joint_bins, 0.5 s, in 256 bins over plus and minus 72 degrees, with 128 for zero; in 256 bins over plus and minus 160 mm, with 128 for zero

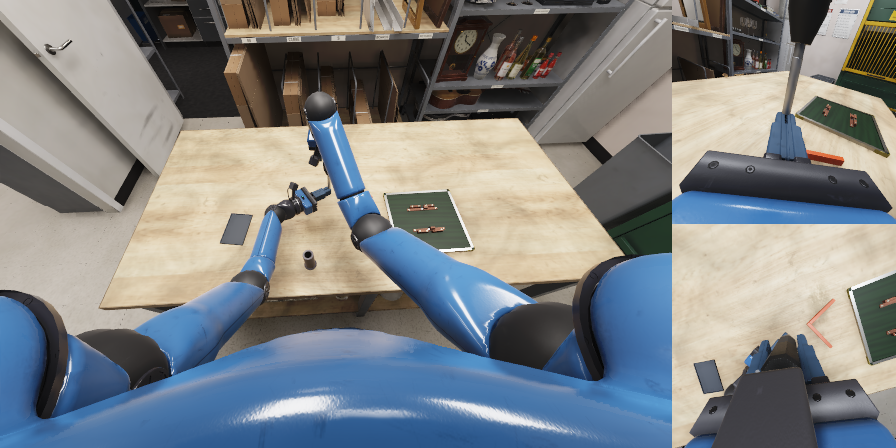R joints -23 47 79 -11 -108 27, 681 -8 304, 33 -6 -94, -17 -99 0, 37. L joints -3 23 53 95 -57 76, 670 -1 136, 50 -86 -7, -86 -50 0, 2. Torso joints 678. Base. Camera 99 -4 829, 52 -3 -86, -6 -100 0

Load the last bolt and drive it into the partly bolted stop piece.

128 128 129 128 127 128 74 128 128 128 128 128 128 0 128 128 128 128
